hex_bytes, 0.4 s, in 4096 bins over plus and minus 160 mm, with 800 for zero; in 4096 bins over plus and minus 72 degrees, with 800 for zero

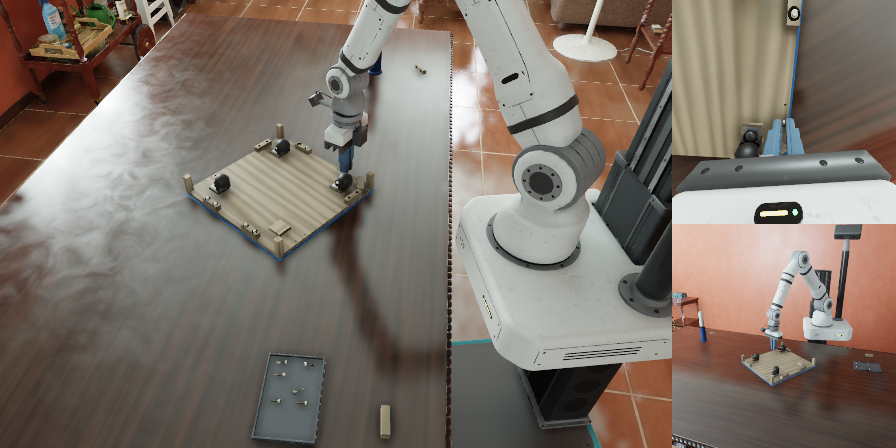R 25 743 995, 0 100 1, 54 0 84, 6. Base. Camera 776, 0 68 73, 100 0 0

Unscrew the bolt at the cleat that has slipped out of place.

7FE8067FE80180F31AF78800800800
